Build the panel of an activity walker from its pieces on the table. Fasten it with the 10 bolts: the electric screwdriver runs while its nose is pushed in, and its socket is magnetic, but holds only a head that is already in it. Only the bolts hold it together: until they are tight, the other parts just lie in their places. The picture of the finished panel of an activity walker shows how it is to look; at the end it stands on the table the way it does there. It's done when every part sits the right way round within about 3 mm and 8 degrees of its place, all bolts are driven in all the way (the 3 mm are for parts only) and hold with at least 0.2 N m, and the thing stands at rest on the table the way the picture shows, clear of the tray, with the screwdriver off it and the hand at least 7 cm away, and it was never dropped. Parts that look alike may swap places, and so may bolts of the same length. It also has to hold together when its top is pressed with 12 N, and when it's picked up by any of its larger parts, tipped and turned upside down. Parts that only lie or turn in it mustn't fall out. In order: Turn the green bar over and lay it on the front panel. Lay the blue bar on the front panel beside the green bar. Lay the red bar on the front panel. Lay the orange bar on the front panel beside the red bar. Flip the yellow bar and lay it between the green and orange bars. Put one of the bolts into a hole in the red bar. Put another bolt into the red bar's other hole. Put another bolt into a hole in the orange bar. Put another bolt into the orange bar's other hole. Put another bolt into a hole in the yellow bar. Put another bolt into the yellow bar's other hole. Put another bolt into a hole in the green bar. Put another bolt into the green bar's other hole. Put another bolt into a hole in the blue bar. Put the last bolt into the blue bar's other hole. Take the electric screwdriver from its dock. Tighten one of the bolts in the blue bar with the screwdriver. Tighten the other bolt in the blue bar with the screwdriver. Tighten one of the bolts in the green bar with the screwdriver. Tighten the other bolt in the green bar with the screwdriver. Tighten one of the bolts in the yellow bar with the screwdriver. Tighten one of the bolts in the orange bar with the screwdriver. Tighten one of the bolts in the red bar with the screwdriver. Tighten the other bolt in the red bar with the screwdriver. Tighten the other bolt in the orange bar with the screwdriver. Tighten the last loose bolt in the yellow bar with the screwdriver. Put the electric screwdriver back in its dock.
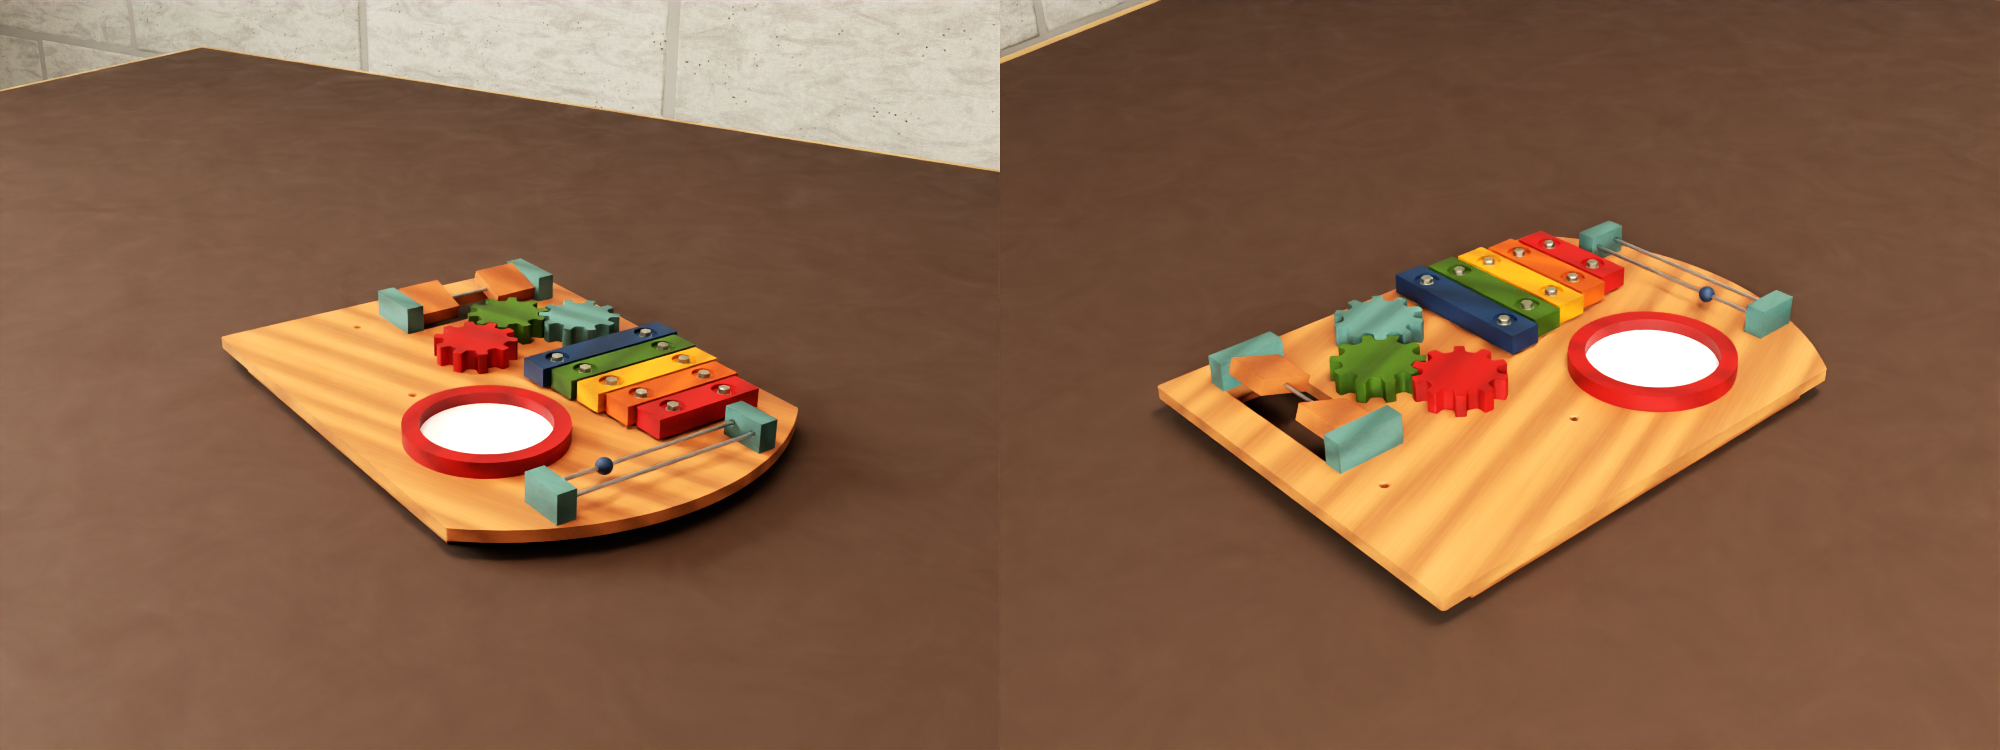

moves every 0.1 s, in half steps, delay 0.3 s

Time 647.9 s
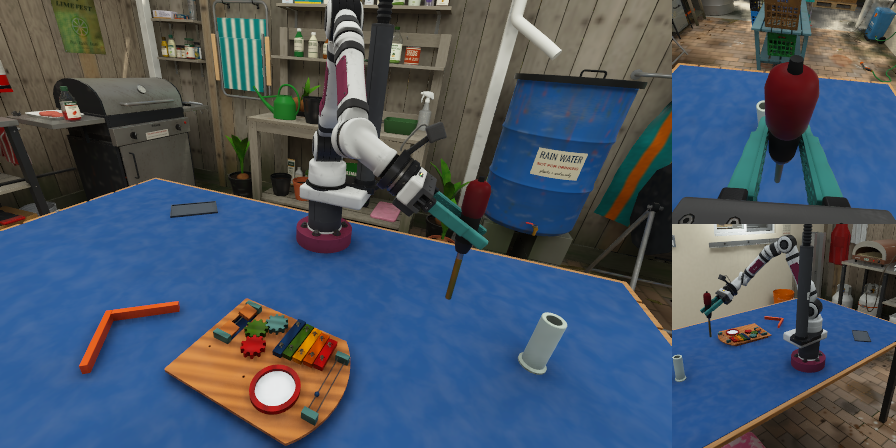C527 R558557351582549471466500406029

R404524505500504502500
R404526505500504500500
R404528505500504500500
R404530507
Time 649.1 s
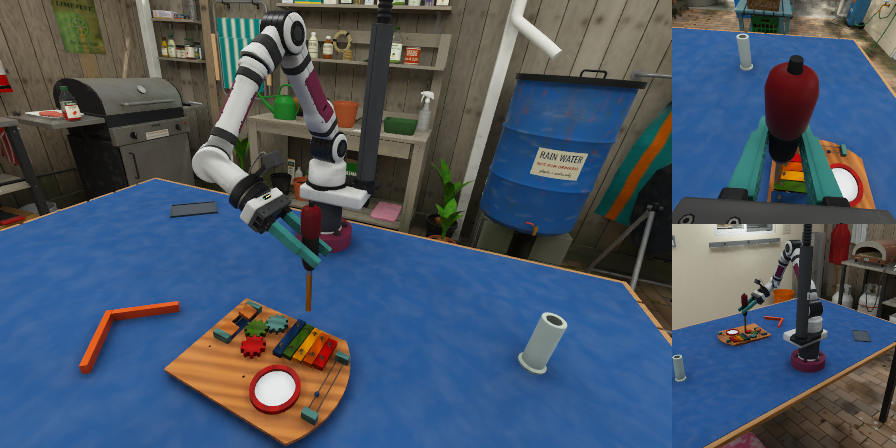C527 R498574355579549464459501409029

R498514500
R500506500
hold
hold
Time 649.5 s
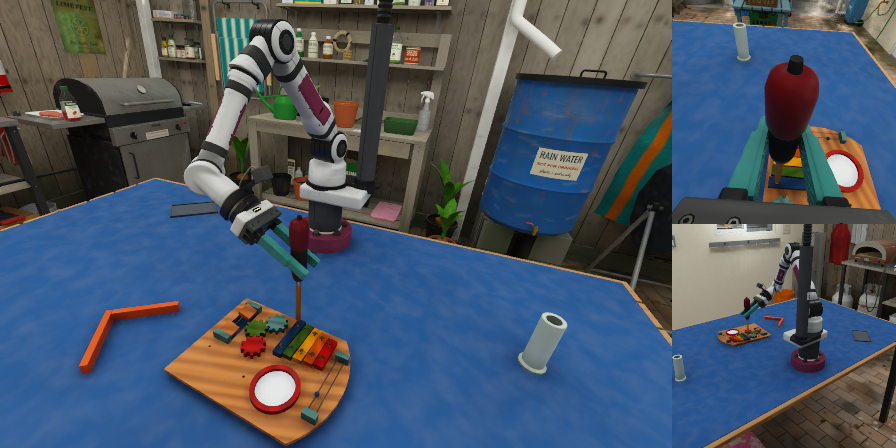C527 R495580355579550464458501409029

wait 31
R500502500
R500502500500498500500
R500502500
hold
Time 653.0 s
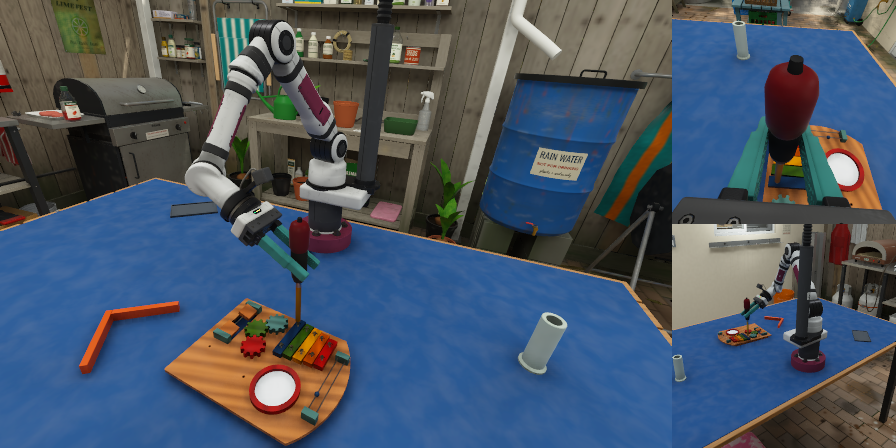C527 R495581355579550464458500409029

R500502498
hold
R500502500
hold
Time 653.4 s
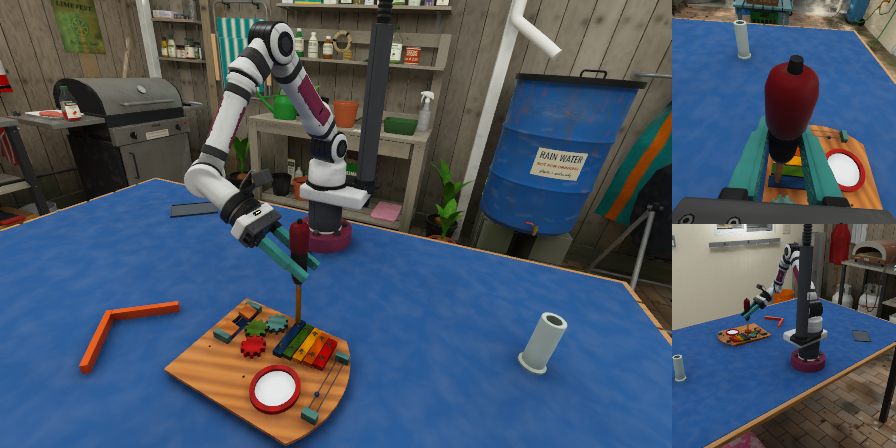C527 R495581355579550464459501409029

R500502500
R500502500
hold
R502502500
